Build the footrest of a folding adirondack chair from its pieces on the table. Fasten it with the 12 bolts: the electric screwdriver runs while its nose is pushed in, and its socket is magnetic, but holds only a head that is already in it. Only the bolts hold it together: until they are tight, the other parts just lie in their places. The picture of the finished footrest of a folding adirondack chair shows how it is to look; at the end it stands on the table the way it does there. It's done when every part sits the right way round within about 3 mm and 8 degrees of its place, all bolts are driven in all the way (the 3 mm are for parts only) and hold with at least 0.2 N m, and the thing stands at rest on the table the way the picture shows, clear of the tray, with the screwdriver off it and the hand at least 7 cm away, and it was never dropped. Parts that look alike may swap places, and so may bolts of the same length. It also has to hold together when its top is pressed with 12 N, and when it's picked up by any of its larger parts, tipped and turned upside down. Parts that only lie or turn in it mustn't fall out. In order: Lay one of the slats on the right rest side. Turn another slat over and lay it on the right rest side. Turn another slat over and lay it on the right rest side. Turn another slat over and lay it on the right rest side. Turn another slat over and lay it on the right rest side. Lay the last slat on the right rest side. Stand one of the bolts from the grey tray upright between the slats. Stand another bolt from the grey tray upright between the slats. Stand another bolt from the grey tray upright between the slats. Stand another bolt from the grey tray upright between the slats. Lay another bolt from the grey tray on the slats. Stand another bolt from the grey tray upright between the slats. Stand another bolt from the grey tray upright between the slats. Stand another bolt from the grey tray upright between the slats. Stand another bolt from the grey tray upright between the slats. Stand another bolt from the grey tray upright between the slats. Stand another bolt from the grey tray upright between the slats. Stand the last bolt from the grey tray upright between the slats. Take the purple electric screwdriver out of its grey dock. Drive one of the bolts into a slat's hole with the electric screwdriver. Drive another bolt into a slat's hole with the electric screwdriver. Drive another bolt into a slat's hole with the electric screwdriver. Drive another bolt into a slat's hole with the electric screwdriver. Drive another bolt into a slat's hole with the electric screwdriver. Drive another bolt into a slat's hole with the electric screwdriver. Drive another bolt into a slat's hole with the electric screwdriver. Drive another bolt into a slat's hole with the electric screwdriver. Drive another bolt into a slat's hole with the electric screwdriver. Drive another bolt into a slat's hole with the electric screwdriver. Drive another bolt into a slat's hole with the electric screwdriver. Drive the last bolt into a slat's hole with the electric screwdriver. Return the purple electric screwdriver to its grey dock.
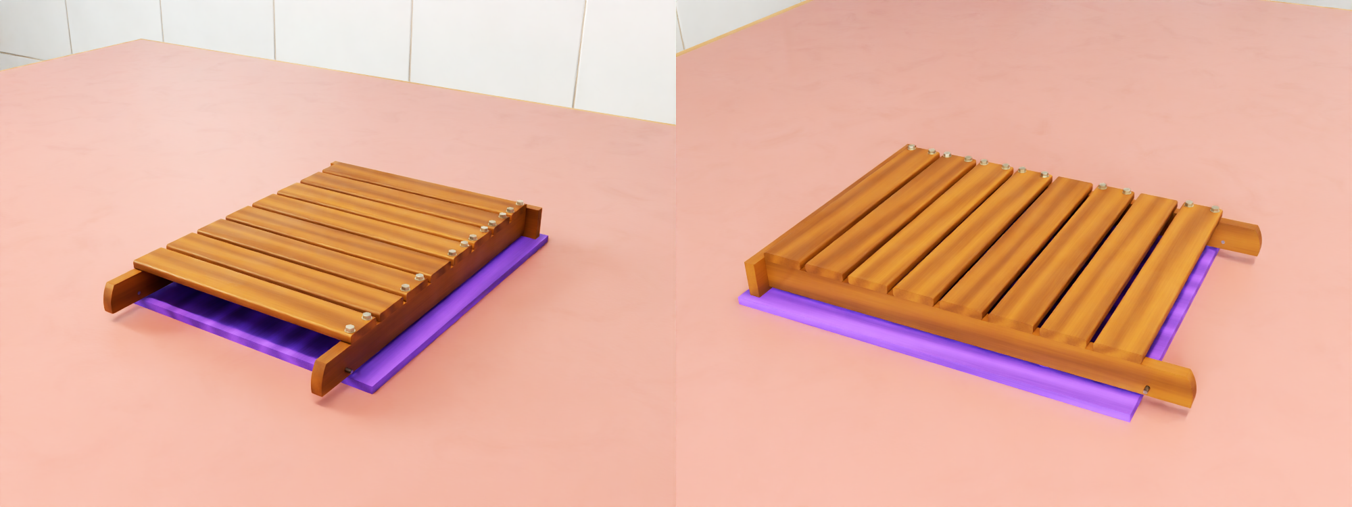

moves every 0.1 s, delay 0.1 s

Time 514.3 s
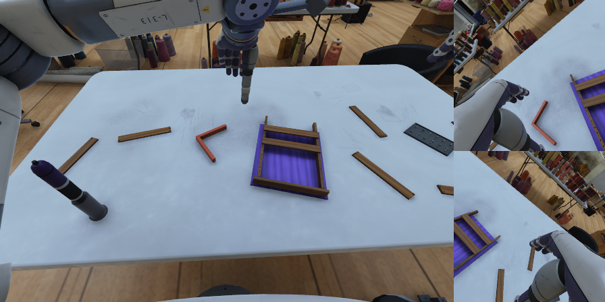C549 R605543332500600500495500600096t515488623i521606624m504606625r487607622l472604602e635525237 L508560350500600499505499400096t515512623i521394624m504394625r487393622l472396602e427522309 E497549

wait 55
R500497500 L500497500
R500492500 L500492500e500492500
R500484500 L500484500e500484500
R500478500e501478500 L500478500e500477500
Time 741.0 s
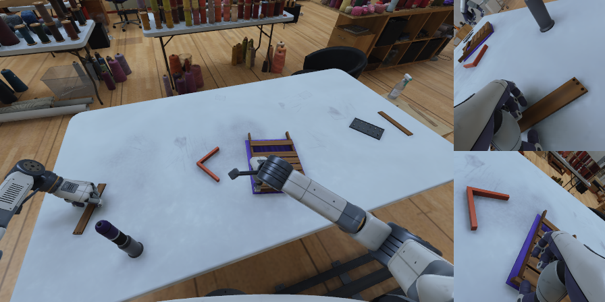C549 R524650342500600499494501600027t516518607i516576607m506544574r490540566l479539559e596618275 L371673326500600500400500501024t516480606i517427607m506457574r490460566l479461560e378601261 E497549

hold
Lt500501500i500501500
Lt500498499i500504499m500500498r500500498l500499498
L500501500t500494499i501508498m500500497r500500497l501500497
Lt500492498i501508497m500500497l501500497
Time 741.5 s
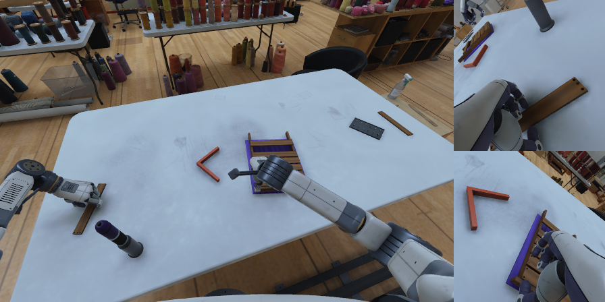C549 R524650342500600499494501600027t516518607i516576607m506544574r490540566l479539559e596618275 L371673326500600500400500501020t517478606i517430607m506457573r490460565l479461559e378601261 E497549

L500501500t501497501i500499501m500500502r500500502l500500502
Lt500499500i500501501
L500502500t500496499i500504500m500499500r500499500l499500500
Lt500493497i501508497m500500497r500500497l500500497
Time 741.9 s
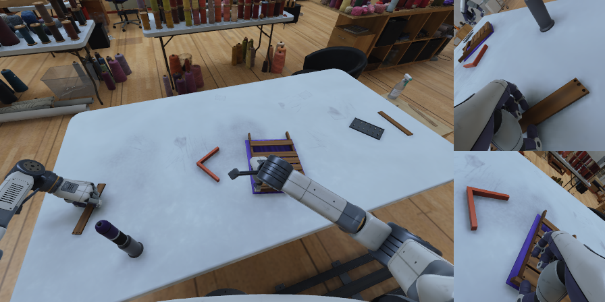C549 R524650342500600499494501600027t516518607i516576607m506544574r490540566l479539559e596618275 L371673326500600500400500501015t517475606i517433607m506457574r490460565l479461559e378601261 E497549

hold
Lt501491497i502510496m500500497r500500497l501499498
Lm500500497r500500497l501499498
Lm500500497l501499498
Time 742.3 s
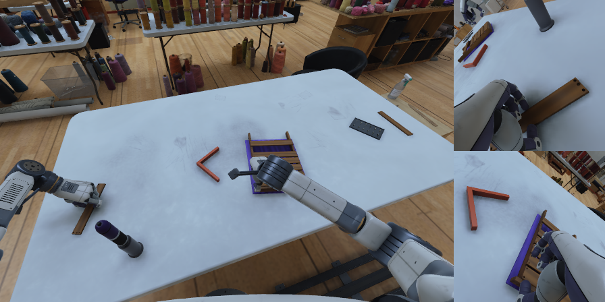C549 R524650342500600499494501600027t516518607i516576607m506544574r490540566l479539559e596618275 L371673326500600500400500501015t517474606i517433607m506456570r491460562l479461556e378601261 E497549

Lm500500497r500500497l500500498
Lm500500497l500500498
Lm500500497r499499497l500500498
Lm500500497
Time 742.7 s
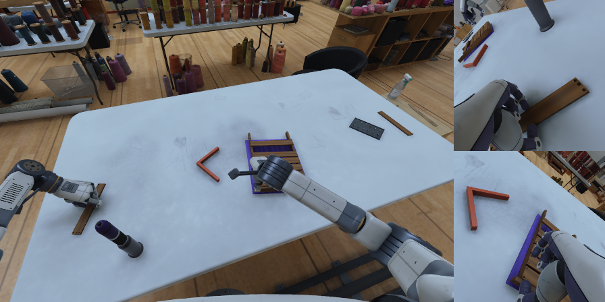C549 R524650342500600499494501600027t516518607i516576607m506544574r490540566l479539559e596618275 L371673326500600500400500501015t517474606i518433607m506456566r491460558l479460553e378601262 E497549

Lm500499498l500499499
Lr500499499e512515501
Lm500499499l500499499
Lr500498499
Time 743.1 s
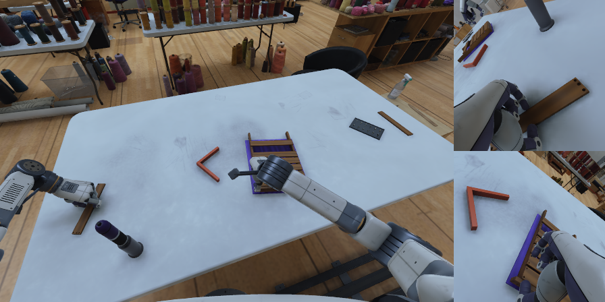C549 R524650342500600499494501600027t516518607i516576607m506544574r490540566l479539559e596618275 L371673326500600500400500501015t517474607i518433607m506455563r490459557l479459552e379602262 E497549

Li501510496
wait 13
Lt500491497
hold
hold
hold
hold
hold
hold
hold
L500501500
R497498501498501502500 L500494500
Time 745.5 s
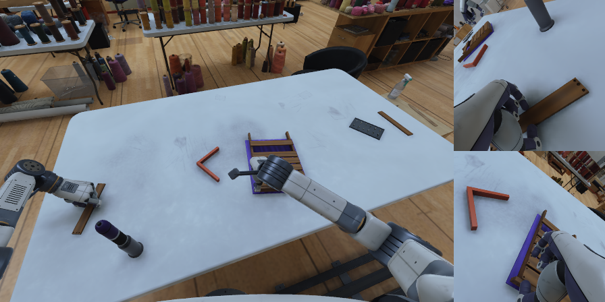C549 R524650342500600499494501600027t516518607i516576607m506544574r490540566l479539559e596618275 L371673326500600500400500501015t517474607i517433608m506455562r490457556l478458551e381604262 E497549

R494495501496503506500 L500485500
R488490502494506510500 L500474500t500491496
R484487502491509514500 L502468500499499499500
R480484502489510517500 L507468501496496499500
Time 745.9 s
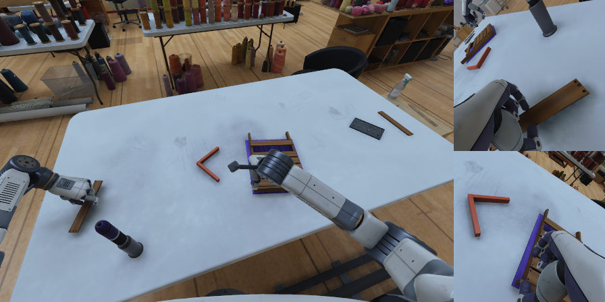C549 R520648342490599494500506600027t516518607i516576607m506544574r490540566l479539559e594619276 L371666326500600500400500501015t517474607i517433608m506455562r490457556l478458551e379603259 E497549

R478484501488511518500 L511472504493492498500
R478484501488511518500 L519479506488488496500
R479485500488511518500 L524483507485485495500
R479485501489511518500 L528487506483483495500
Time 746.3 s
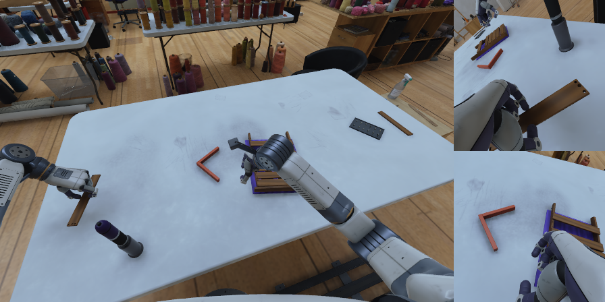C549 R510640342462590480512526596027t516518607i516576607m506544574r490540566l479539559e585622278 L378655327506599486401504486015t517474607i517433608m506455562r490457556l478458551e378602260 E497549

R478485501488511519500 L530488505482482495500
R477485500488511519500 L529488505482482495500
R477485500488511519500 L529487505483482494500
R478486500489511518500 L527487506483483494500
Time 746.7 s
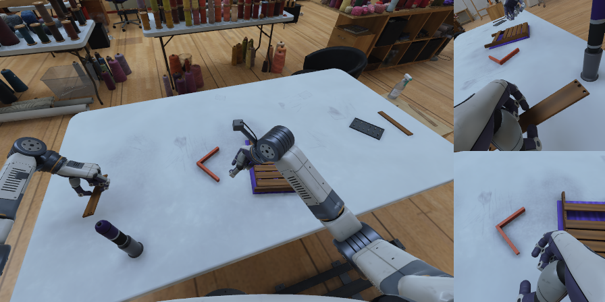C549 R501635342440576475516543589027t516518607i516576607m506544574r490540566l479539559e579625278 L388651328516593468407504465015t517474607i517433608m506455562r490457556l478458551e381604262 E497549

R478485500488512518500 L527487505482483495500
R478486499488511518500 L528487506482482495500
R477486500488511519500e486505496 L529487505483482495500
R477486500489511518500e497501500 L529488505483482495500
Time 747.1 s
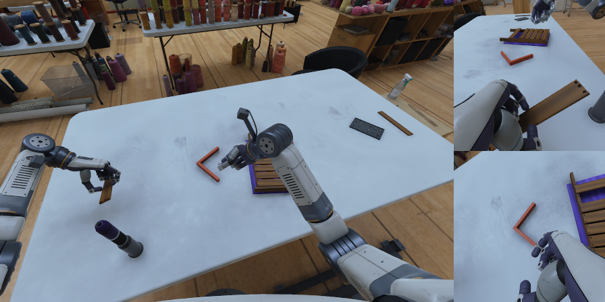C549 R492628342420554475516560578027t516518607i516576607m506544574r490540566l479539559e570628276 L400645330532582452418499443015t517474607i517433608m506455562r490457556l478458551e383606264 E497549

R477485500488511518500e502498502 L529487504482482495500
R477485500488511518500e499500499 L527488505482482495500
R477486499488511519500e499501497 L527489504483482494500
R477487498489511518500e502501498 L527490503483482494500
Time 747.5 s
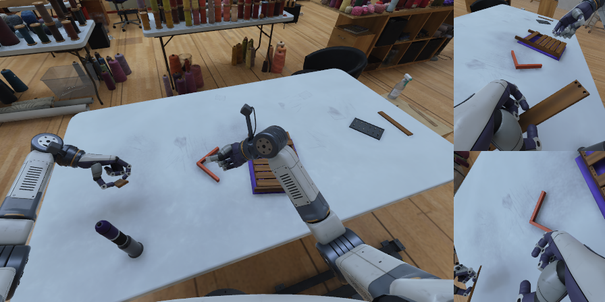C549 R482621342406529481510576565027t516518607i516576607m506544574r490540566l479539559e569628276 L411640332550567444433488426015t517474607i517433608m506455562r490457556l478458551e386609263 E497549

R479488498490510516500e501502497 L528489503483482495500
R483489498492508513500e500501498 L528489503482483495500e502507490
R487492498494506511500e501501499 L528488503482482495500
R491495499496504507500 L527489503482482495500
